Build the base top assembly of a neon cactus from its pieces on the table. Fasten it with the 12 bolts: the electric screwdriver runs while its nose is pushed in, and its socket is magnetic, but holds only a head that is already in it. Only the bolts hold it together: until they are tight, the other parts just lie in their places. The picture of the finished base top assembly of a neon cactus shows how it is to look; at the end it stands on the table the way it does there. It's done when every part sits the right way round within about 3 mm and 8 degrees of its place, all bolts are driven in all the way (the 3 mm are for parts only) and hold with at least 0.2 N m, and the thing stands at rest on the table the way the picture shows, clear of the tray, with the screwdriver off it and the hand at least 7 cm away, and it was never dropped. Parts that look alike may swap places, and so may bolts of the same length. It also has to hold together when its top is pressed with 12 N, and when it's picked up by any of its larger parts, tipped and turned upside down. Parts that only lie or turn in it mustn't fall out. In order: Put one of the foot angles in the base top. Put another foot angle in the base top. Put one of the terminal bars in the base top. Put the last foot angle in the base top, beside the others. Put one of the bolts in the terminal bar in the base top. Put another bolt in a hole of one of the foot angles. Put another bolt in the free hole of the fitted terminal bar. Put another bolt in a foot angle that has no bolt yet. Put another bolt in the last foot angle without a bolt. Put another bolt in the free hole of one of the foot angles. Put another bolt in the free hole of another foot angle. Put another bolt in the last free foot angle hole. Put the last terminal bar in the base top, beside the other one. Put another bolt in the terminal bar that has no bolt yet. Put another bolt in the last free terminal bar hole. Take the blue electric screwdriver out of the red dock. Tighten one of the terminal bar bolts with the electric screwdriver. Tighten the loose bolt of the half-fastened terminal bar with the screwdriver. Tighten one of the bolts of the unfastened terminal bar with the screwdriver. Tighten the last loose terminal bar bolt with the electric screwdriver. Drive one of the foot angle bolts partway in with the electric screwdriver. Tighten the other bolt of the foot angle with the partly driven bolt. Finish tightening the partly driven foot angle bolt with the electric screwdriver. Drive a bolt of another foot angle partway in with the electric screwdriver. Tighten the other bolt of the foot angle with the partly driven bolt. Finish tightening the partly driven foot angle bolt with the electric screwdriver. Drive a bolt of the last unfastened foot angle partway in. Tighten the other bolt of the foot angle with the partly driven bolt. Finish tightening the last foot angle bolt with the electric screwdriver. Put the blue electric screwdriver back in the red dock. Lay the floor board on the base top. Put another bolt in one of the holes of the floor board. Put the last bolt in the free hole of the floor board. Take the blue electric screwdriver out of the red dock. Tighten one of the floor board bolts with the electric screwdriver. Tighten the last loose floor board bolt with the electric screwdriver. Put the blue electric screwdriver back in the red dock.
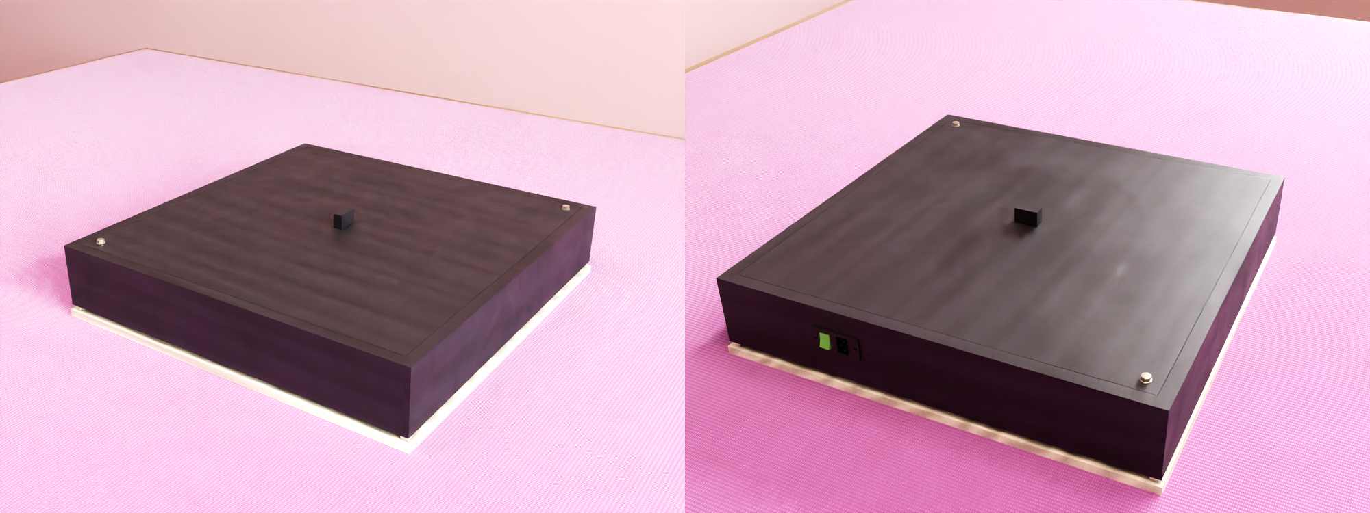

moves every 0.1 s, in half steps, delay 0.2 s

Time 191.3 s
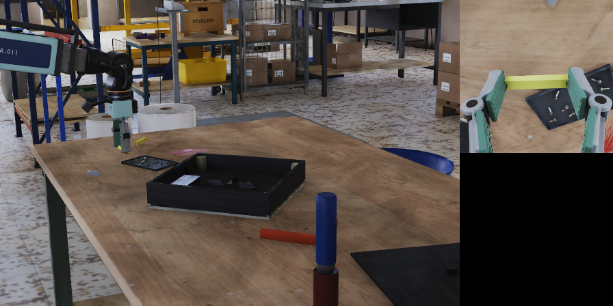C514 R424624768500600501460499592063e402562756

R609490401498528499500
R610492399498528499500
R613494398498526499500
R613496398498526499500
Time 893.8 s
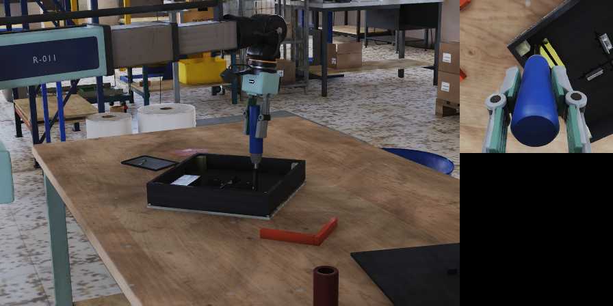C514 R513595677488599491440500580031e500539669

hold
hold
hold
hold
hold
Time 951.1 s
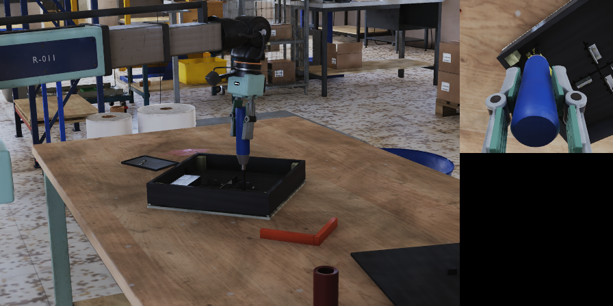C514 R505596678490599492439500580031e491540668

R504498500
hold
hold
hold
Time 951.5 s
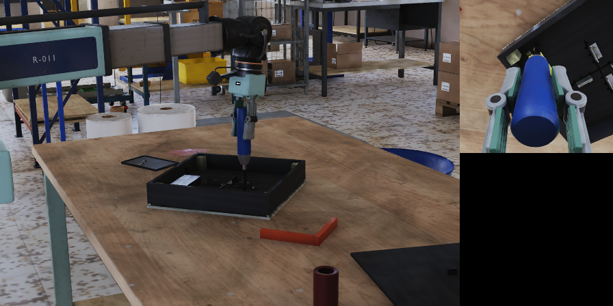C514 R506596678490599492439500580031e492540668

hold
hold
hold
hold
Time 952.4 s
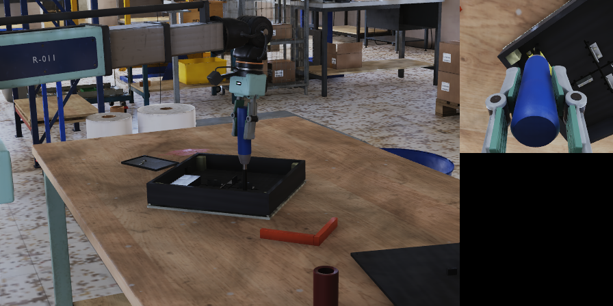C514 R506596678489599492439500580031e492540668

hold
hold
hold
R502500501
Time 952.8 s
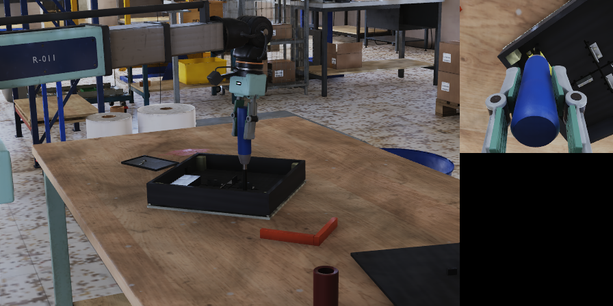C514 R506596678489599492439500580031e492540668

hold
hold
hold
hold
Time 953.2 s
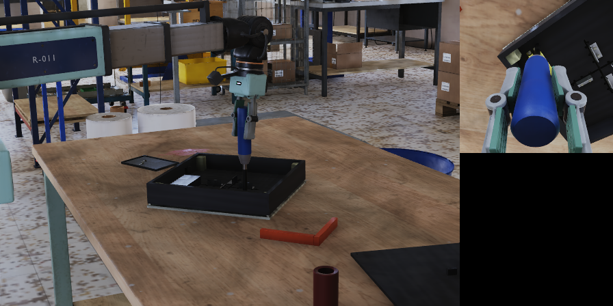C514 R506596678489599492439500580031e492540668

hold
hold
hold
hold
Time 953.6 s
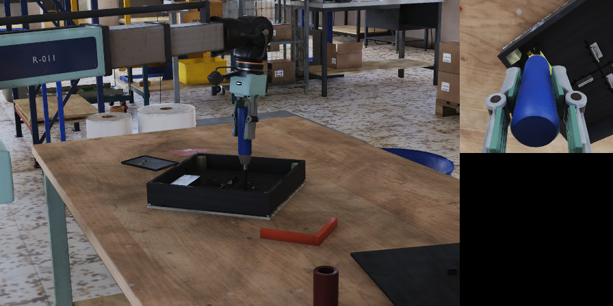C514 R506596678489599492439500580031e492540668

hold
hold
hold
hold
hold
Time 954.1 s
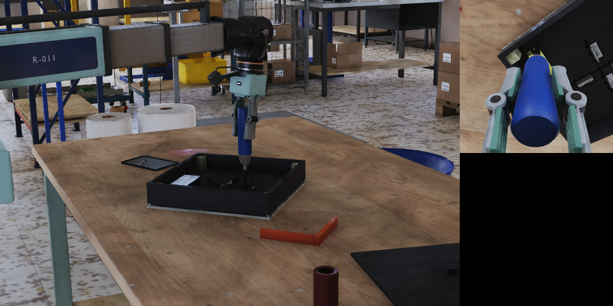C514 R506596678489599492439500580031e492540668

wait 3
R500498500
R497496501
R496494500
R496488500
R497484498
R498482499
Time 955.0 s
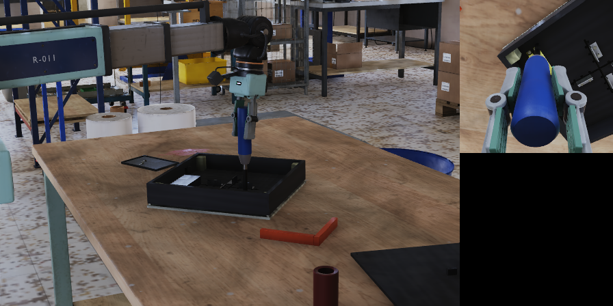C514 R506596678490599492439500580031e492540668

R500482500
R502482501
R510480503
R518482505
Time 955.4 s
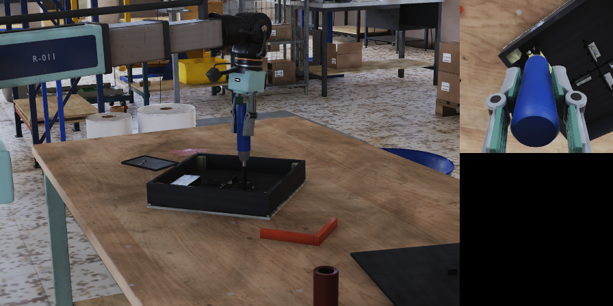C514 R505594678490599492439500580031e492538668

R524488507
R526496508
R521502507
R515506506
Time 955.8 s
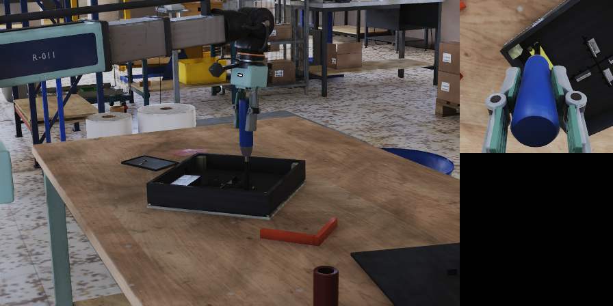C514 R507591679490599492439500580031e494536669

R507506504
R503506502
hold
hold
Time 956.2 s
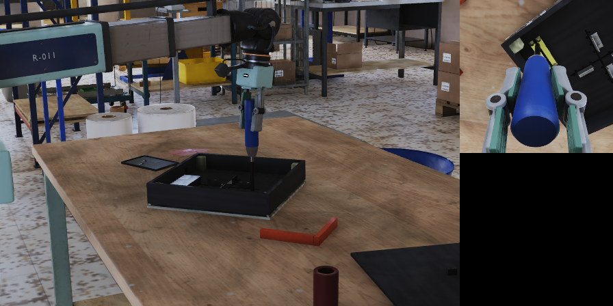C514 R510592680490599492439500580031e496536670

hold
hold
hold
hold
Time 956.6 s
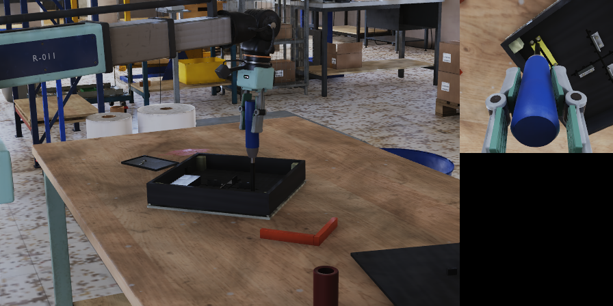C514 R510592680490599492439500580031e496537670

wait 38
R498498499
R495498497
R490500494
R488504493
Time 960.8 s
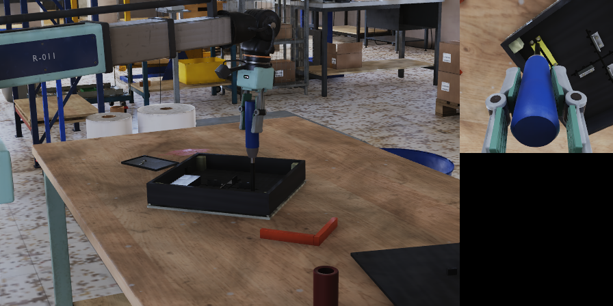C514 R510592680490599492439500580031e496537670

R488506493
R490506494
R491504495
R495502497
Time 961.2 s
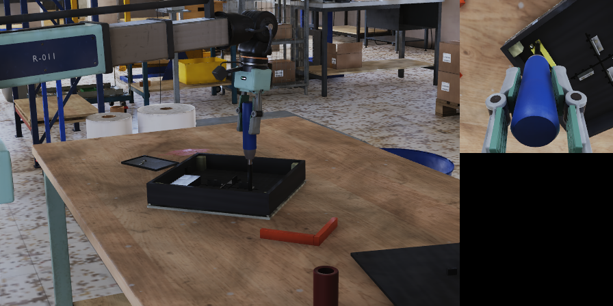C514 R509593679490599492439500580031e495537669

hold
hold
hold
hold
hold
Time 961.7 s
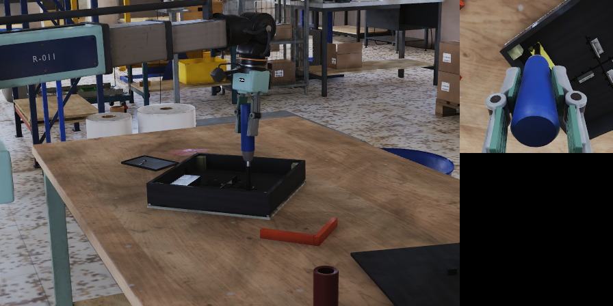C514 R508594679490599492439500580031e494538669

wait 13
R500500500
hold
hold
R500500500
R500500500
R500502500
hold
R500502500
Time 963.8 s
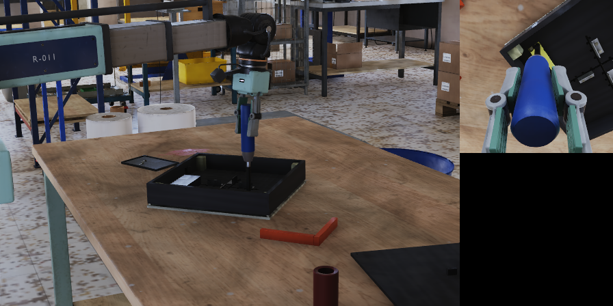C514 R508594679490599492439500580031e494539669

hold
hold
hold
hold
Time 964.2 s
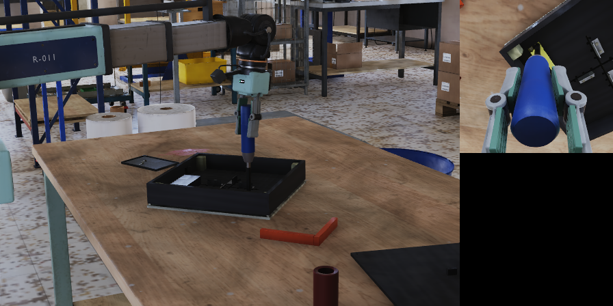C514 R508595679490599492439500580031e494539669

hold
hold
hold
hold
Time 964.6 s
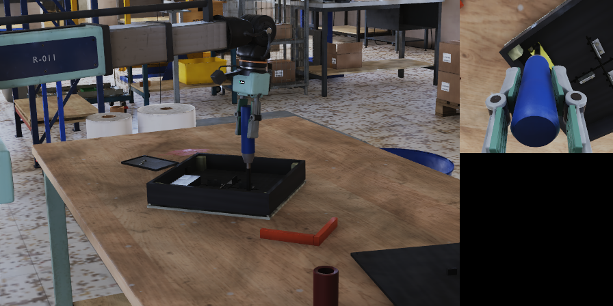C514 R508595679490599492439500580031e494539669

R500500500
R500504500
R500508500
R500512500
R500514500
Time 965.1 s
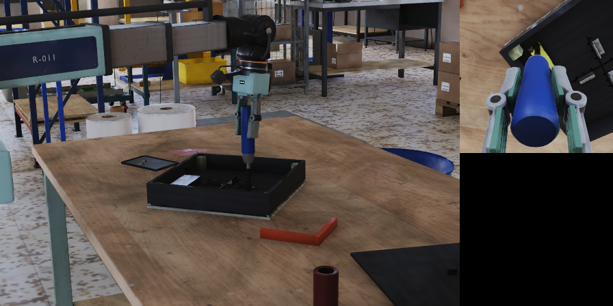C514 R508595679490599492439500580031e494539669

R500510500
R500506500
hold
R500506500
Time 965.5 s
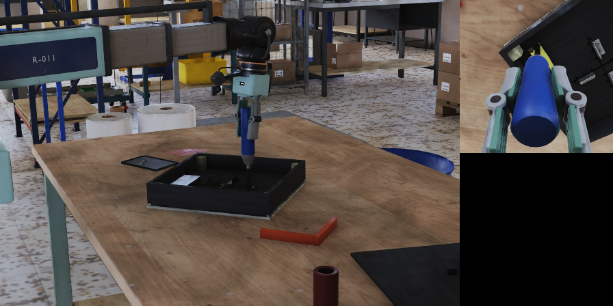C514 R508596679490599492439500580031e494540669

hold
R500508500
hold
hold
